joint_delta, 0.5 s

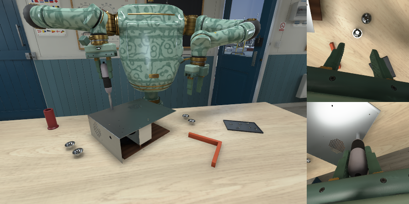R joints 98 61 -98 130 -122 98 -130, 362 -232 261, 1 6 -100, -18 -98 -6, 30. L joints 85 43 -99 121 106 -95 135, 368 158 176, -4 -2 -100, -47 88 0, 54. Torso joints 371. Base. Camera 981 -118 364, -93 13 -35, 14 99 -1

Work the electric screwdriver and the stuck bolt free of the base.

R503500499488520484412490 L500500500498501500498500 B500500500
